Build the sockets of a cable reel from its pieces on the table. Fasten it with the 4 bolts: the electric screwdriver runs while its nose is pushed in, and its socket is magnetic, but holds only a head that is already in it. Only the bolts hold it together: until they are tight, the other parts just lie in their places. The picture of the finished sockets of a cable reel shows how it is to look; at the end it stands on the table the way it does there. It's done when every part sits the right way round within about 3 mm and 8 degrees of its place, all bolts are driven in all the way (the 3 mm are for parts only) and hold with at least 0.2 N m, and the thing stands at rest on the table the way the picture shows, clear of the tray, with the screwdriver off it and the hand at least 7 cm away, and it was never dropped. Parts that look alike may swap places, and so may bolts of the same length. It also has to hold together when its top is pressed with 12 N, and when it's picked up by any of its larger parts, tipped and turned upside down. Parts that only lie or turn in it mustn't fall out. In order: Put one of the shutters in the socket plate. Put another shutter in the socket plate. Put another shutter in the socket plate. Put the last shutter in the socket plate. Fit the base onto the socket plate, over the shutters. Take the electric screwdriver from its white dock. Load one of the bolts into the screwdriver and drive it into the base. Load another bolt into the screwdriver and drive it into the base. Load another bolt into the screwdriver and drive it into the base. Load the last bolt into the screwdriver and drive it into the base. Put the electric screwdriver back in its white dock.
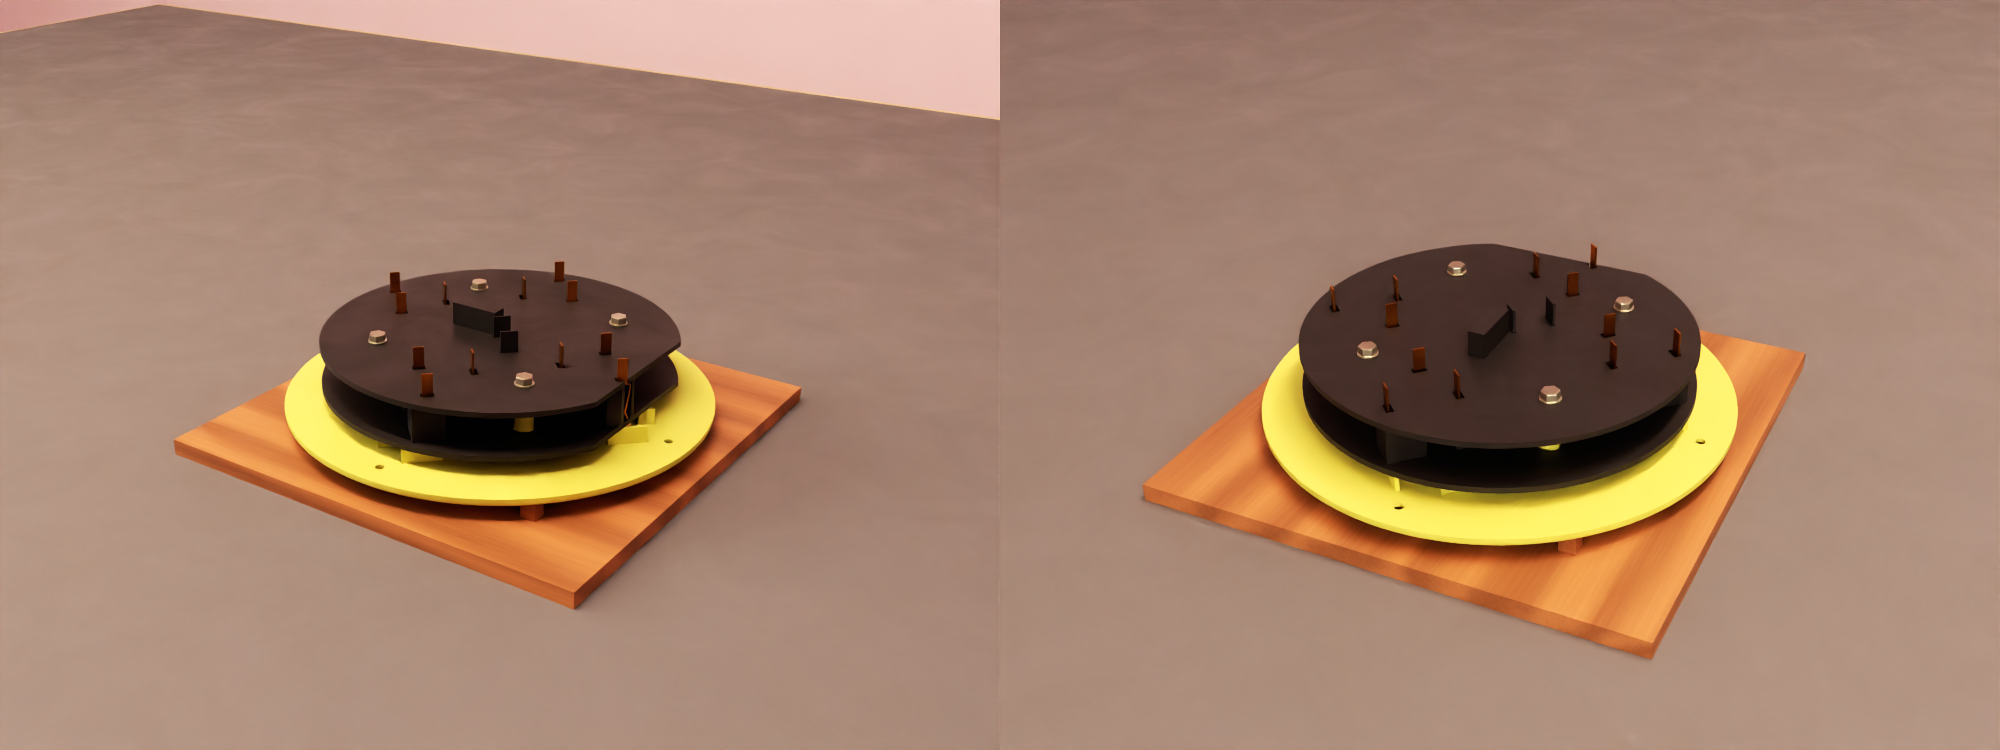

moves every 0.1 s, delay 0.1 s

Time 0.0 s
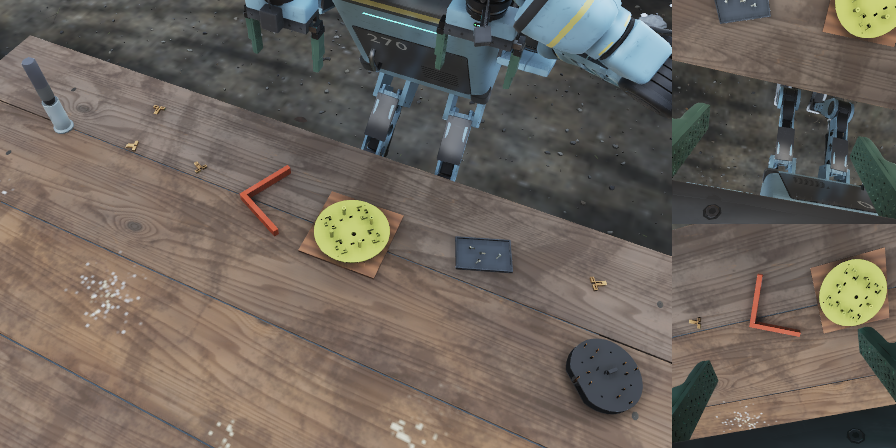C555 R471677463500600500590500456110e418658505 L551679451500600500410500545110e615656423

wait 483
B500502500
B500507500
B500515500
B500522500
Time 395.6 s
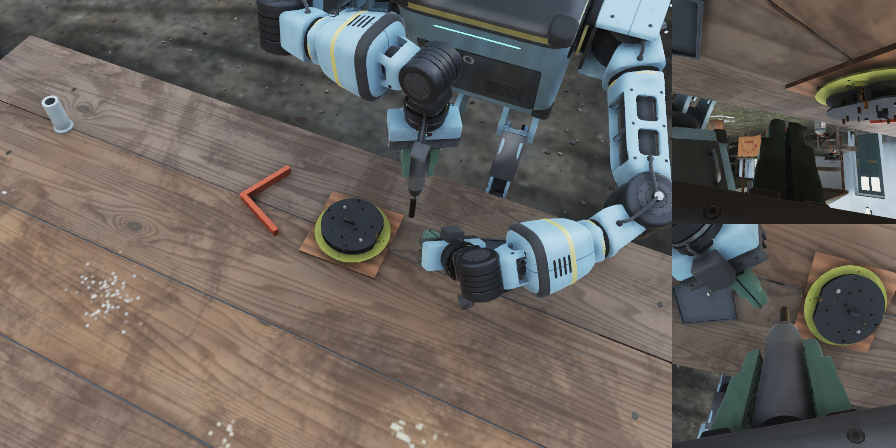C555 R527703417500600500400500496031e471662469 L535749417474557578404483480002e621710403

R500500500 L485495501514494494500
R500504499 L487497501513495494500
R500506499 L489498501510496495500
R501507499 L493499500507498497500
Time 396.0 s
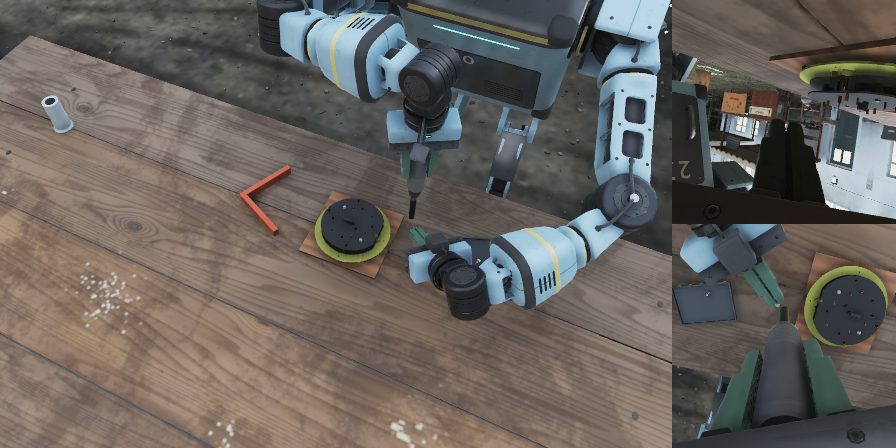C555 R527704416500600500400500496031e471662469 L528747417471543586405497469002e613713405

R501505499 L497499500504499499500
R500502500
hold
hold
hold
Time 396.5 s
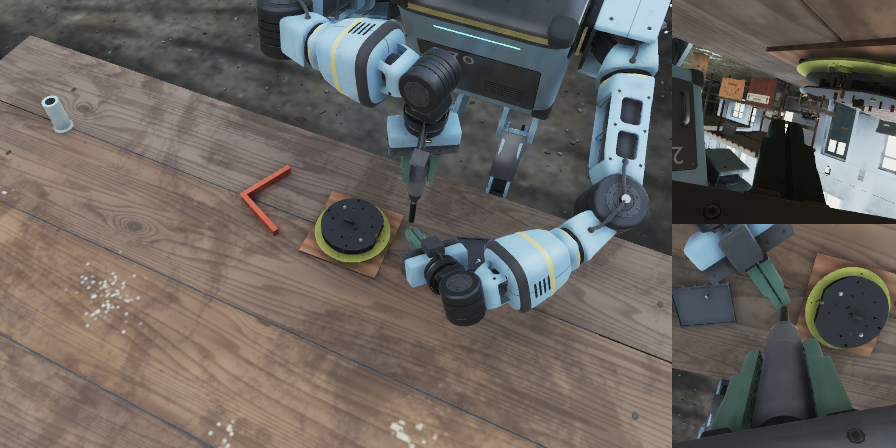C555 R527706416500600500400500496031e471663468 L527746417470539587405500468002e610714406

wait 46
R500500500
R500504500500501500500
R501508499500503500500
R501509499500504500500
R501509499500503500500
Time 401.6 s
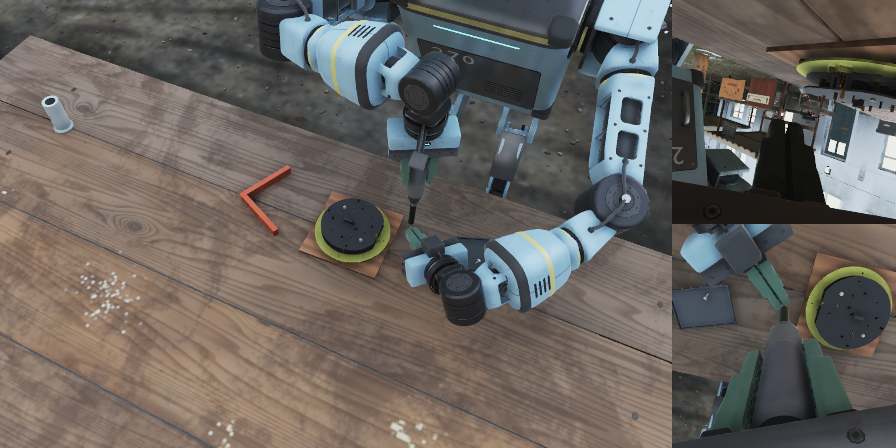C555 R527708416500600500400500498031e471664468 L527746417470539587405500468002e610714406

R501507500e500500500 L500499500
R500504500
hold
R500500501
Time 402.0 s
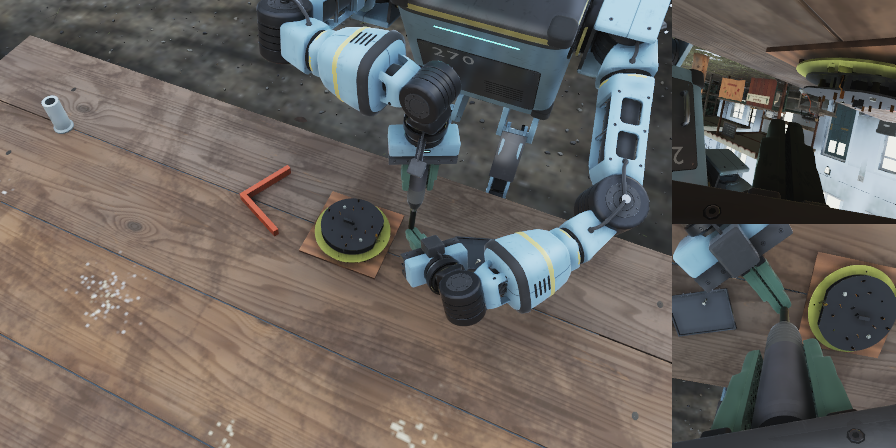C555 R527711416500600500400500500031e471665468 L527746417470539587405500468002e610714406

R499500501
R499500501
R499501501
R500501502 L500499501501500500500
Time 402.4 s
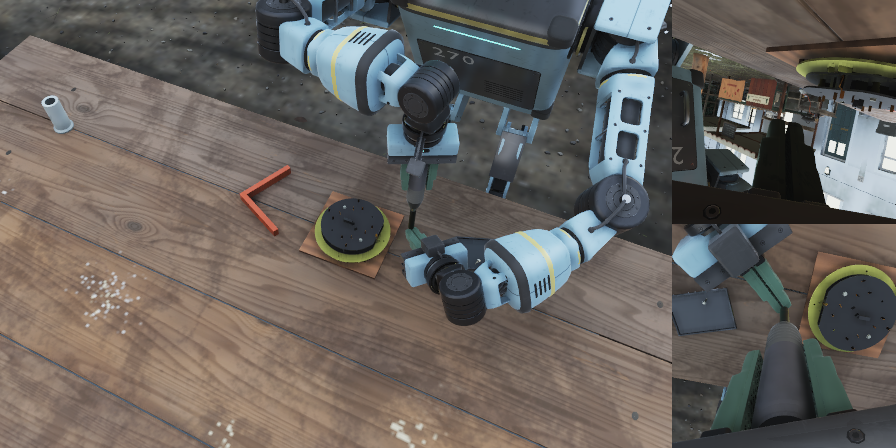C555 R527711416500600500400500501031e470665468 L527746417470539587405500468002e610714406

L500499501505500501500
R500500500 L500499501509500502500
L500499501511500503500
L500499501510500503500
